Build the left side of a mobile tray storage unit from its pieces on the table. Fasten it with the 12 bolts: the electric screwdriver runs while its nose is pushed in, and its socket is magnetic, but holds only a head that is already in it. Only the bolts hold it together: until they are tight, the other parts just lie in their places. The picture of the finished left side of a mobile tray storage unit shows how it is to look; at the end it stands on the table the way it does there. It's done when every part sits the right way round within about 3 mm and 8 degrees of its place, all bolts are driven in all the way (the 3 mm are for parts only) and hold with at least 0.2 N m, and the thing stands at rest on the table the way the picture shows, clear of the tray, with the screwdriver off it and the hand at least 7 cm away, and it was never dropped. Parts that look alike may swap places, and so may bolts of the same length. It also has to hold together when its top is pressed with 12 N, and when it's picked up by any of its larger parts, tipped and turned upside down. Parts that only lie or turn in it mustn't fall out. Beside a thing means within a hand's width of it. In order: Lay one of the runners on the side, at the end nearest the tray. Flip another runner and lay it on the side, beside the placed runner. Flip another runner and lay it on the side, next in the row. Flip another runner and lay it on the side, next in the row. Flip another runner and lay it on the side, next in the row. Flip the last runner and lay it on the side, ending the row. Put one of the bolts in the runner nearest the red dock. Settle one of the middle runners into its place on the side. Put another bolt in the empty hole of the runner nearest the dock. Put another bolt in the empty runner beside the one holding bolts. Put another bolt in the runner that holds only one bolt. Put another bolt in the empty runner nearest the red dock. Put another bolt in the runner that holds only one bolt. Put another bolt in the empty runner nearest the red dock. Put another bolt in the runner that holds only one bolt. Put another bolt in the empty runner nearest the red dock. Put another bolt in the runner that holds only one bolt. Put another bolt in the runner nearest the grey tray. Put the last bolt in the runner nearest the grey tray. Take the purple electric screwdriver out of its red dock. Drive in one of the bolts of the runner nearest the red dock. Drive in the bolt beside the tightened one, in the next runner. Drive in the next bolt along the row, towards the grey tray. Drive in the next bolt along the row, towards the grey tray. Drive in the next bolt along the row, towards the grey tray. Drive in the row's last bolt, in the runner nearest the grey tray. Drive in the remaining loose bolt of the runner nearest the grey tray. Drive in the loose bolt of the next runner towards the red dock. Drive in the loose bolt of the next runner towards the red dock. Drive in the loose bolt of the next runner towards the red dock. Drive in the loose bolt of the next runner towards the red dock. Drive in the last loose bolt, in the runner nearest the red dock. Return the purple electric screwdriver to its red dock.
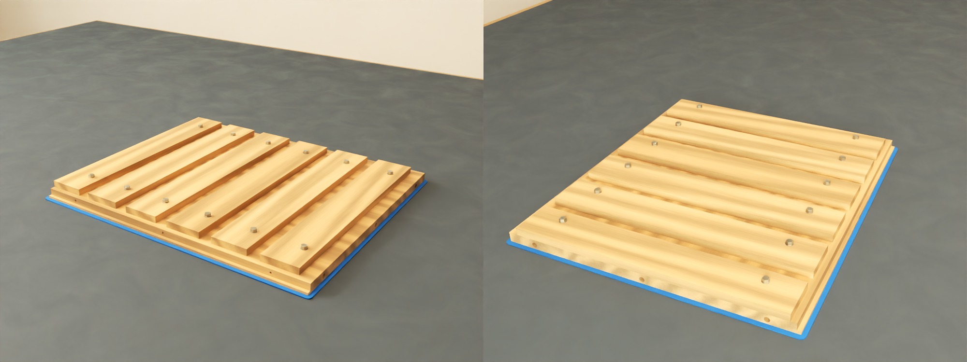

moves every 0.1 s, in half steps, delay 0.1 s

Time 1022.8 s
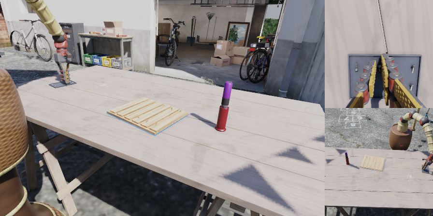C525 R339606568506599486442492419010e332467498

R501502494
R500500497
hold
R500500497
R500500497
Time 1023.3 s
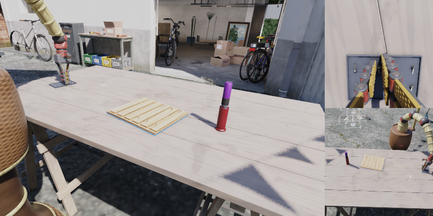C525 R339607567506599486442492419010e332468498

R500500497
hold
hold
R500496497
hold
hold
hold
R500496497
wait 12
R500496497500500500497
hold
hold
hold
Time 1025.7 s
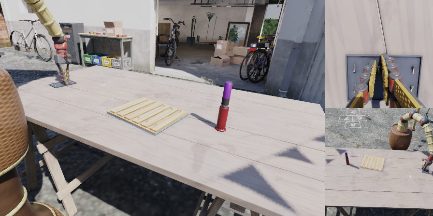C525 R339608567506599486442492419010e331468498

hold
R500488497
R502478499
R494474505498500494500
R483476511494500487500
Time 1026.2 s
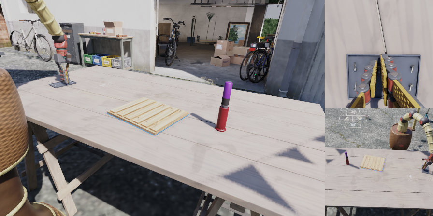C525 R339606567506599486442492419007e331467497

R468484518492500481500
R461490522488502476500
R458492524487502472500
R459494526487500472500
R461496524486500473500
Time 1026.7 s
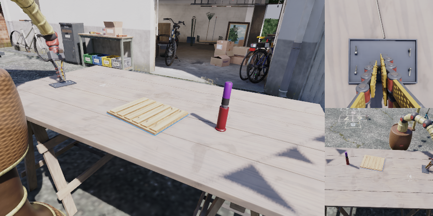C525 R329603574526594477441496420007e320475502

R465498521487500475500
R472504513492500481500
R483510504497500490500
R494508499499500496500
R500502497
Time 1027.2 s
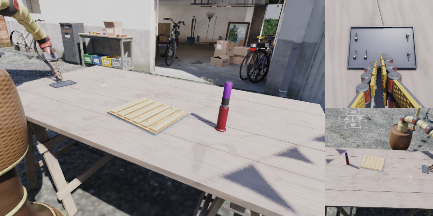C525 R322604579540586469440499420007e310495506

hold
hold
hold
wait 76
R502498496
R502500496
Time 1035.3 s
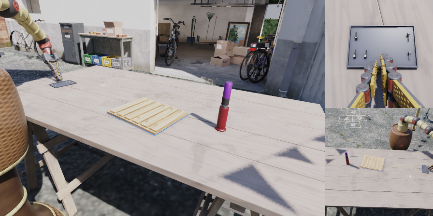C525 R322605579541586469440499420007e309497507

R502502496
R501502494
R501502494
R501500494
R502500496
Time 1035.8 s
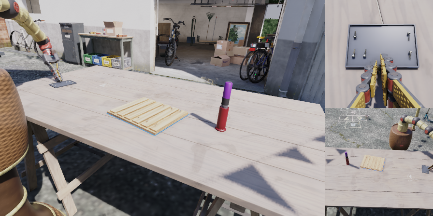C525 R322607579541586469440499420007e309498507

hold
R502498496
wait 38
R502498496500500500505
hold
hold
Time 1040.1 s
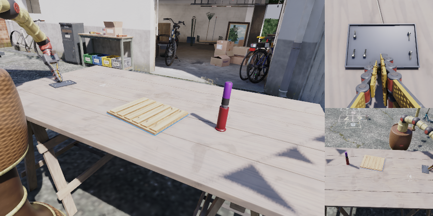C525 R322607579541586469440499420007e309499507

hold
hold
hold
R502496496
R502488496
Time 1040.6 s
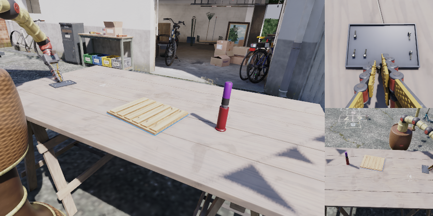C525 R322607579541586469440499420011e309499507

R502484496503500503500
R505484496511500514500
R506490495520500528500
R506490492529498538500
R507494489531498544500
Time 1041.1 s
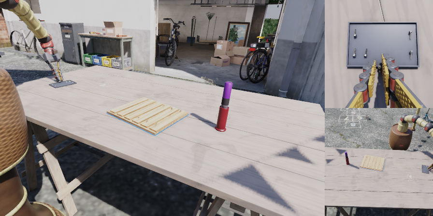C525 R323606579532591475440499420012e313487505

R507494489534498547500
R506496492532500546500
R508496494527500540500
R506498495521500529500
R503498497513500515500
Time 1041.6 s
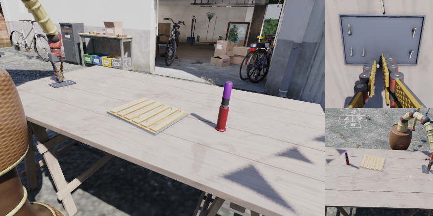C525 R324606576495600503442499419012e327465496

hold
hold
hold
hold
hold
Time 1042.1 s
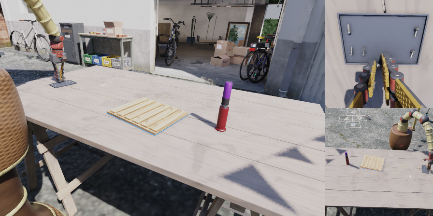C525 R325606576489599508442500419012e330464495

hold
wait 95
R503498497
R504500499
R503502497
R500500497
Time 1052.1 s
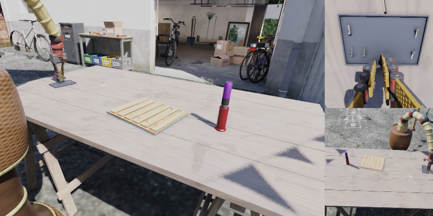C525 R325606576488599508442500419012e331464495

R500500497
R502500499
R502502499
hold
R500498497
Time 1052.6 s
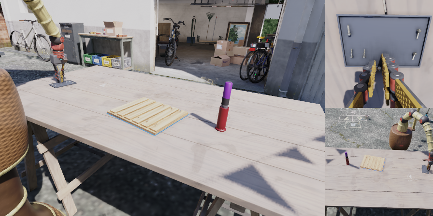C525 R325608577488599508442500419012e331465495

hold
hold
hold
hold
hold
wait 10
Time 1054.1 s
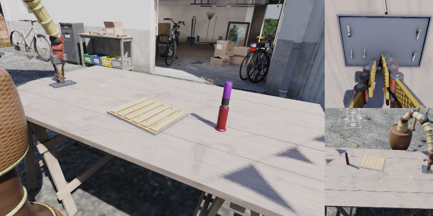C525 R325608577488599508442500419012e331465495

hold
hold
hold
R500498497500500500497
hold
hold
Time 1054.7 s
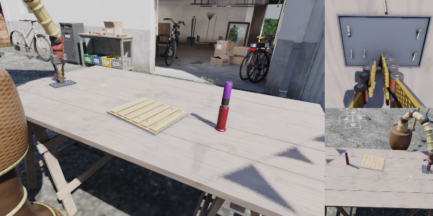C525 R325608577489599508442500419012e331465495

hold
R500498497500498500493
hold
hold
hold
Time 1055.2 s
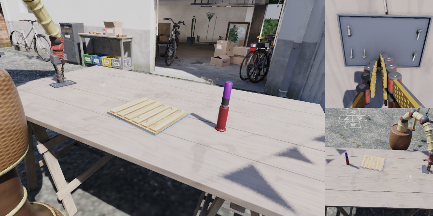C525 R325608577489599508442500418007e331465495

hold
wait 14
R500490497
R503478497
R509460495
R523448487
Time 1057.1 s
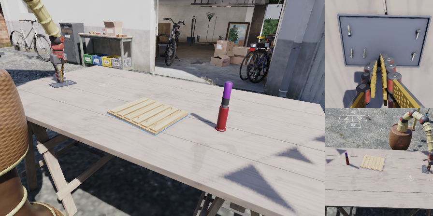C525 R325607576489599508442500418006e331464495

R542444476
R561438468497502500500
R575444459496504498500
R583462456494506492500
R586482453491506489500
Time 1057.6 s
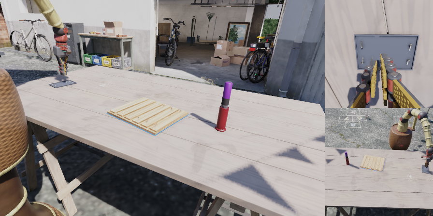C525 R337593570489599508441500419006e337452488

R587490452490508488500
R590496449489508486500
R589498451489508486500
R590498452489508486500
R591496454489508486500
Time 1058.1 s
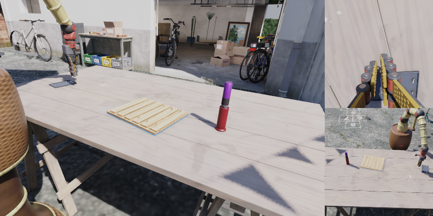C525 R360591558499600500436499423006e345448484

R593496455489508486500
R593496452489508486500
R593496452489510486500
R591494454489510486500
R591494457487508487500
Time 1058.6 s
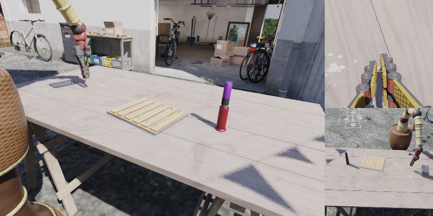C525 R384590546509599489430499429006e355448481

R591498457487508487500
R593500455487508487500
R591502454487508487500
R593500452490508488500
R592500451488508489500
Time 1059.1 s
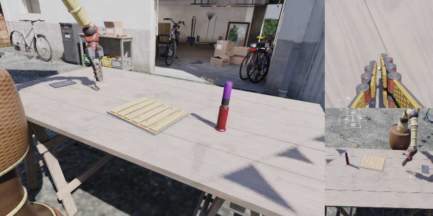C525 R408590535518596477424498435006e364451480

R593498450487508487500
R596496453487508487500
R596496453487508487500
R594496457486508489500
R592496458487508490500
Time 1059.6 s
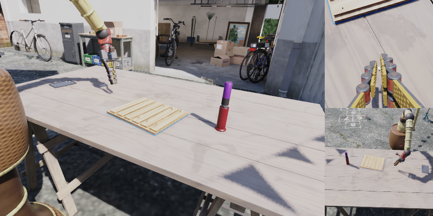C525 R433590522524591466420499441006e376456478

R594492460488508489500
R594494457487508487500
R593496452486508489500
R593498450487508490500
R591500447487508490500
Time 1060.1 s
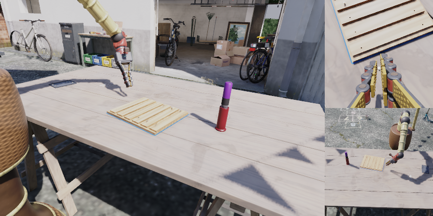C525 R457590511528584453415499447006e388466477

R582502449488506492500
R568510457491504492500
R559514468495502494500
R550522469496500495500
R542524476497500497500
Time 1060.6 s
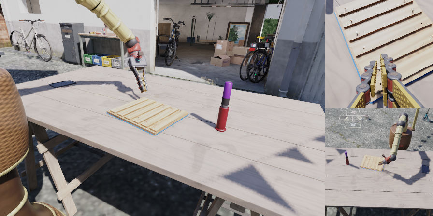C525 R476592500529578444412499452006e398477474

R532522482
R521514488
hold
hold
hold
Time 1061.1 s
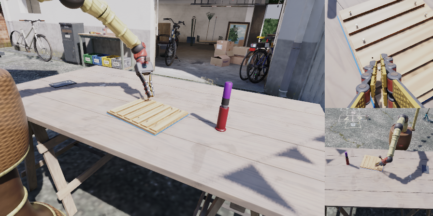C525 R486597495530577443412499453006e403484473

hold
hold
hold
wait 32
R502496496
R512498490
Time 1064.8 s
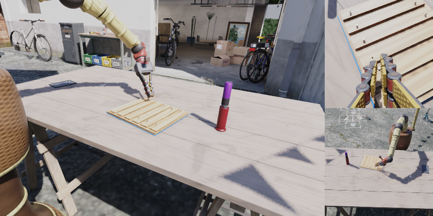C525 R486597495530577443412499452006e403484473

R523502481
R530504473
R528504472
R519506482
R508506491
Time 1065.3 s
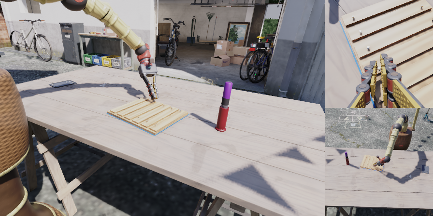C525 R492599491530577443412499453006e406487470

R500504497
hold
R499496498
R499496498
hold
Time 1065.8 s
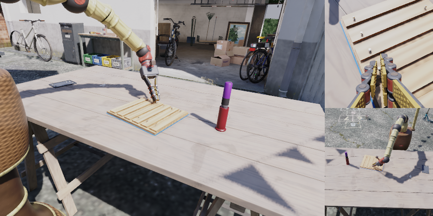C525 R494601490530576443412499452006e407489470

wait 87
R496496498
hold
R496498498
R496500498
hold
R497500500
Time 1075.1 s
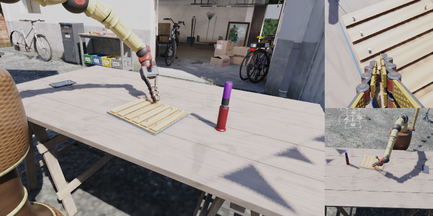C525 R494601489530577443412499452006e407489470

hold
R497498500
R497498500
R499500498
hold
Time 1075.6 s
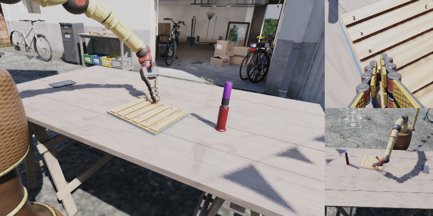C525 R494602490530576443412499452006e407490470

R497496500
hold
hold
R497496497
hold
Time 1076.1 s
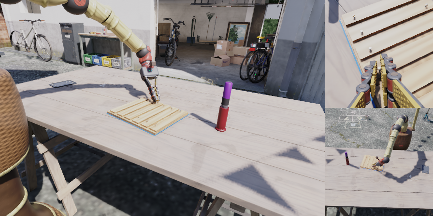C525 R494602490530576443412499452006e407490470

hold
hold
hold
hold
hold
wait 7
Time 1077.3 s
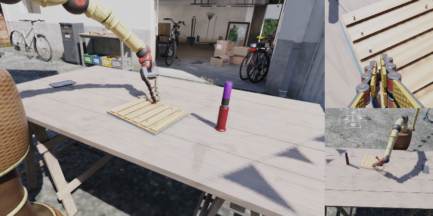C525 R494602490530577443412499452006e407490470

hold
hold
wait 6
R499494498
R499492498
R497492497
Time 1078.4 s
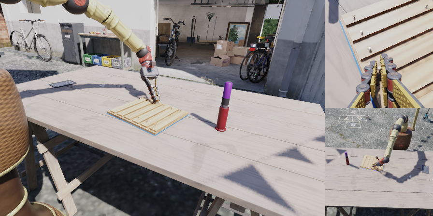C525 R494602490530577443412499452006e407490470

R497494497
R497498497
R496498498
R496498498
R496498498
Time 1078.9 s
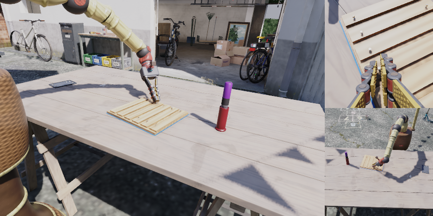C525 R494602489530577443412499452006e408490470

hold
R499500498
hold
R497496500
R496496498
hold
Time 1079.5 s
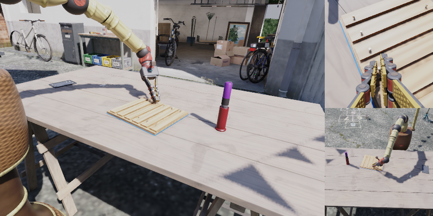C525 R494602489530576443412499452006e408490470

R497496497
hold
hold
hold
hold
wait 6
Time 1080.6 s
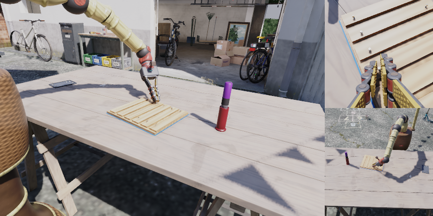C525 R494602489530577443412499452006e408490470

hold
hold
hold
hold
hold
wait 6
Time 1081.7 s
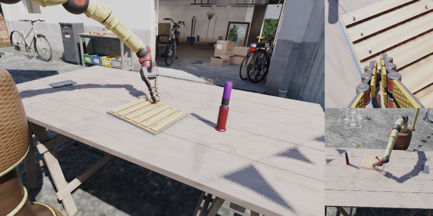C525 R494602489530577443412499452006e408490470

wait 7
R496492498
hold
hold
R497496500
hold
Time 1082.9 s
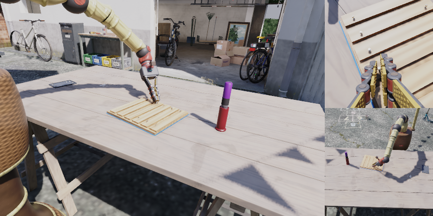C525 R494601489530577443412499452006e407489469

R497498500
hold
R499500498
R496500498
R496502498
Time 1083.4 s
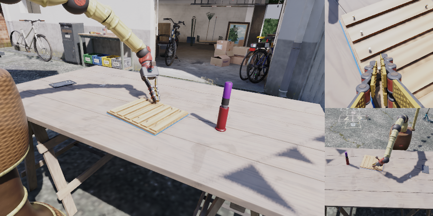C525 R494602490530576443412499452006e407490470

hold
R496496498
hold
hold
hold
